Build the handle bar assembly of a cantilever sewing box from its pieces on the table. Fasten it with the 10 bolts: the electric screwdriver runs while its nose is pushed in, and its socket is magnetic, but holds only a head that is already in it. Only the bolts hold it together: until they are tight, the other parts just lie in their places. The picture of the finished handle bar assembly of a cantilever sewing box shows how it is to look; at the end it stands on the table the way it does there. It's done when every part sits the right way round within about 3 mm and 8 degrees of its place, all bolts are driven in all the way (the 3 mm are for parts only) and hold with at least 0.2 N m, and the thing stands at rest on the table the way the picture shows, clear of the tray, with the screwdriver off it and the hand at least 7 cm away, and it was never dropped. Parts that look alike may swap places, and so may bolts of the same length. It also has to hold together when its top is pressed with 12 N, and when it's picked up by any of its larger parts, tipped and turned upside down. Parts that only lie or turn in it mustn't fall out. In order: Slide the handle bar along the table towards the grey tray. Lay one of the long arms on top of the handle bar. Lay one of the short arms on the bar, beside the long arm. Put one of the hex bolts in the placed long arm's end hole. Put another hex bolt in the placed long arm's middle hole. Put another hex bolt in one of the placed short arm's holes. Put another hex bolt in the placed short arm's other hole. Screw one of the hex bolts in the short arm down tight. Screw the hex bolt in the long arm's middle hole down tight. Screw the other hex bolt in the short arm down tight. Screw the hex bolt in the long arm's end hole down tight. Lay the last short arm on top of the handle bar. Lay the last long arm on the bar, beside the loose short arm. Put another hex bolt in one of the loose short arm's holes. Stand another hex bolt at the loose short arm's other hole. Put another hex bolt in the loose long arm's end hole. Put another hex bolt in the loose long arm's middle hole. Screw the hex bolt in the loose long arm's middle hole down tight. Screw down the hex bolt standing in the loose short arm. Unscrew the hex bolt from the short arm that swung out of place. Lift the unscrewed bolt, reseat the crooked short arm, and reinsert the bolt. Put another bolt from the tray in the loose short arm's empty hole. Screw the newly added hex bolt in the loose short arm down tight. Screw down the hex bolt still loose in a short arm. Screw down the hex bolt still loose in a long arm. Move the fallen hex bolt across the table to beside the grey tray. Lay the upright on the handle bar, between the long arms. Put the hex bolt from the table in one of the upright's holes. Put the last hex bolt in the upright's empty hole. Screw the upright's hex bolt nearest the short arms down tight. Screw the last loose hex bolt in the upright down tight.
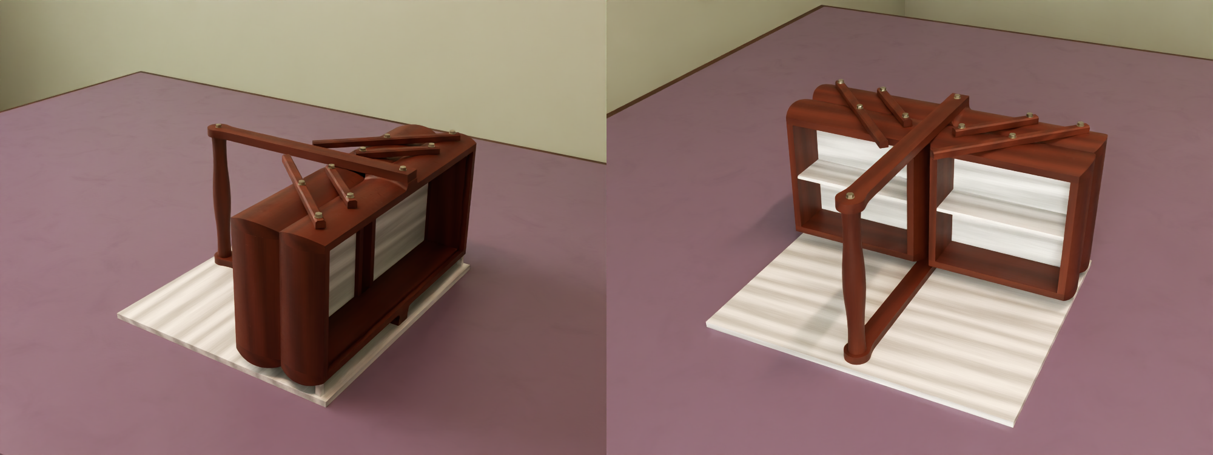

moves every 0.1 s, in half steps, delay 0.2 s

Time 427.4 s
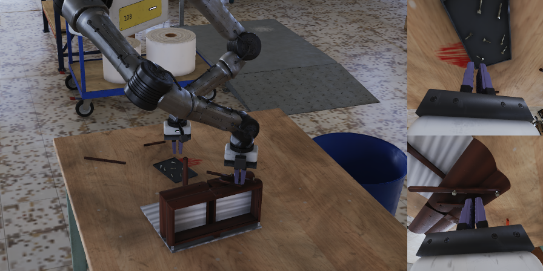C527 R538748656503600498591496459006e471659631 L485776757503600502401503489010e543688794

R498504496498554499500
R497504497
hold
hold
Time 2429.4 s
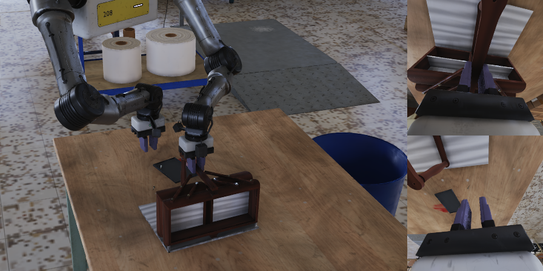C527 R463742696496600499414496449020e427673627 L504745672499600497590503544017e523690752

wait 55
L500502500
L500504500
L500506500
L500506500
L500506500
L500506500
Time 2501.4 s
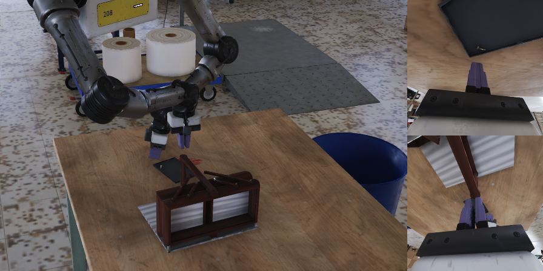C527 R491739695497600498419496442006e445667633 L464778747478597501510503401000e523694800

R500500500502434501500
R501500498500476500500
R500500500
hold
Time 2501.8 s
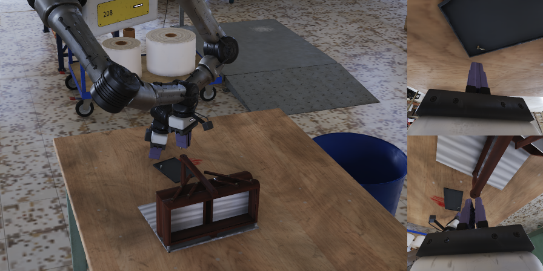C527 R491739694498600497456496410006e450661632 L464778747478597501510503401000e523694800

hold
hold
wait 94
R503504500
R505512497
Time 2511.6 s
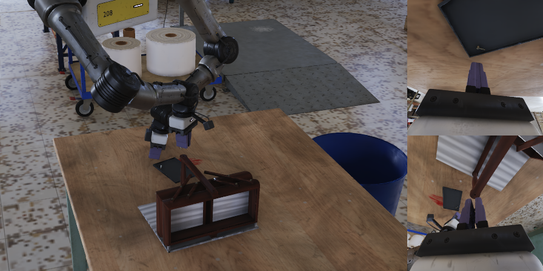C527 R491739694498600497456496410006e450661632 L463778747478597501510503401000e523694800

R508518497
R508520497
R505520497
R501516498
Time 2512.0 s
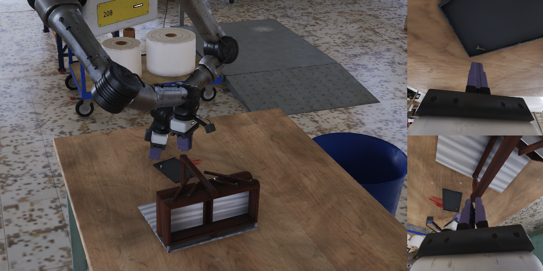C527 R493743693498600497456496410006e450663633 L464778747478597501510503401000e523694800

R501508498
hold
R500500500
hold
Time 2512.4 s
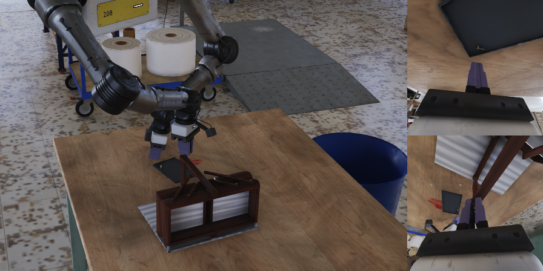C527 R493744693498600497456496410006e450664634 L464778747478597501510503401000e523694800

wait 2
R500502500
hold
R500504500
R500504500
R500506500
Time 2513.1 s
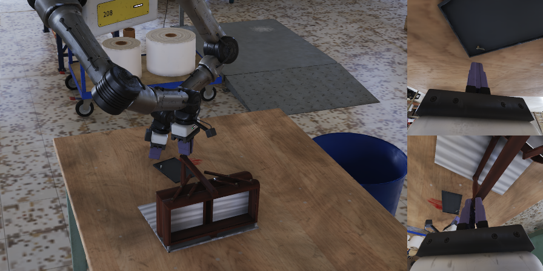C527 R493745693498600497456496411006e450664634 L463778747478597501510503401000e523694800

R500506500
R500504500
hold
hold
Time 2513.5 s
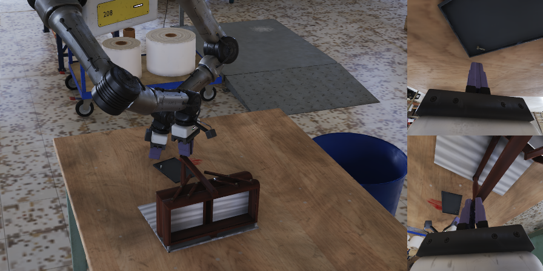C527 R493746693498600497456496410006e450664635 L463778747478597501510503401000e523694800

hold
hold
hold
R500502500
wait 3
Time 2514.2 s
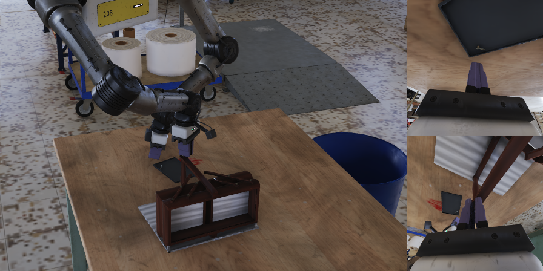C527 R493746693498600497456496410006e450665635 L463778747478597501510503401000e523694800

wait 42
R500502500
R498504499
R498504499
R498506499
R500506500
R500506500
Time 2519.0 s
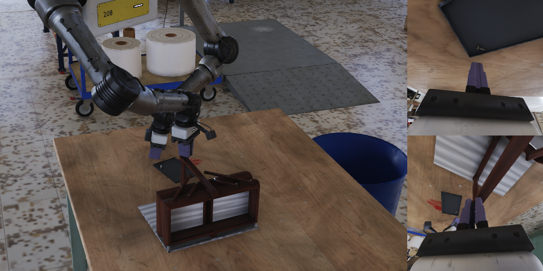C527 R493747693498600497456496411006e449665635 L464778747478597501510503401000e523694800

R498504499
hold
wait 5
R498504499500498500500
R500504500500472500500
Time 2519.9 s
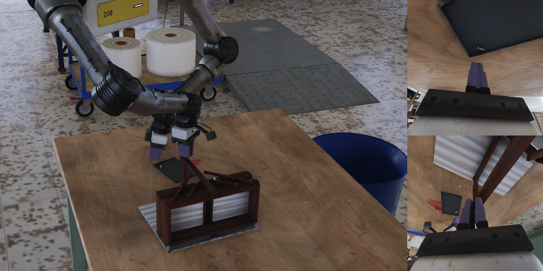C527 R493747693498600497456496410006e450665635 L464778747478597501510503401000e523694800

R500504503500442500500
R499504504498426499500
R498504506498422499500
R496504505499420502500
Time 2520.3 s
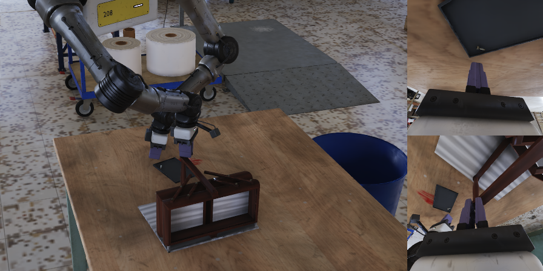C527 R494747693500600497489497401006e453661635 L464778747478597501510503401000e523694800

R496504505499420502500
R495504503500420500500
R495504503500420500500
R493504502500420500500
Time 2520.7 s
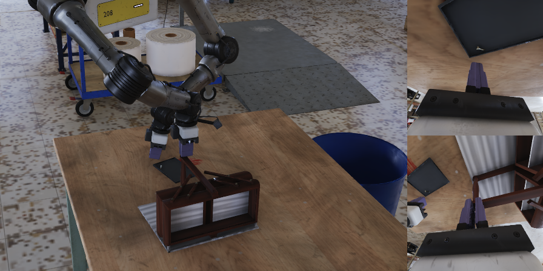C527 R494747694502600497553496415006e459655637 L464778747478597501510503401000e523694800

R493504502500422500500
R494506500499446502500
R497506500499482502500
R500506497499534502500
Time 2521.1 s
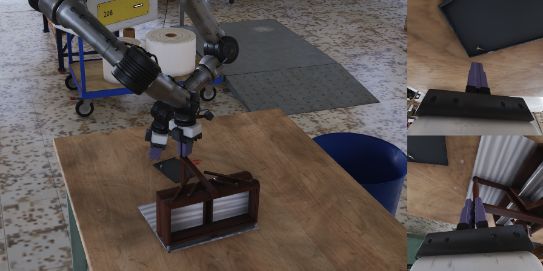C527 R495747695504600498585496447006e464650639 L464778747478597501510503401000e523694800

R502506494500584500500
R501506493500612500500
R501506493500618500500
R499506492500618500500
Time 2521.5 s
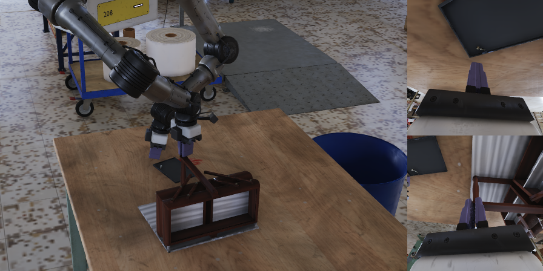C527 R494747694501600496538496408006e459655637 L464778747478597501510503401000e523694800

R498506490500618500500
R495506490500618500500
R494506492500618500500
R494506492499618502500e460540502
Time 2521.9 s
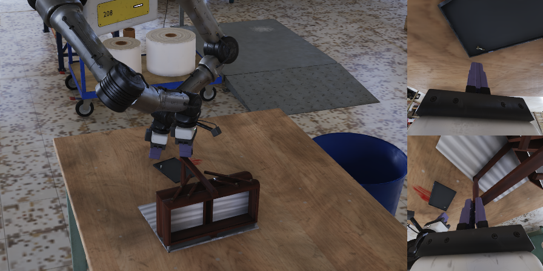C527 R493747693498600497463497407006e450665635 L464777747478597501510503401000e523694800

R492506493499618502500
R491506495499618502500
R491506498500618500500
R490506499500618500500
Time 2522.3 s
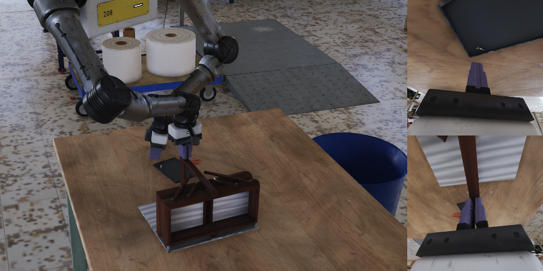C527 R491747694496600500405496469006e441673636 L464778747478597501510503401000e523693800

R490506502500618500500
R490506502499618502500
R492506503500618500500
R493506505502618501500e462542534
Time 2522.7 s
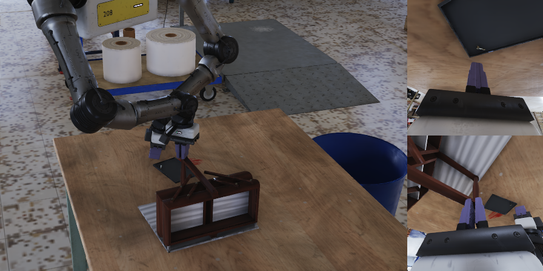C527 R491747695498600503421496562006e431684640 L464778747478597501510503401000e523693800

R495506506502618501500
R498506506499618502500
R499506507500618500500
R500506506500618500500
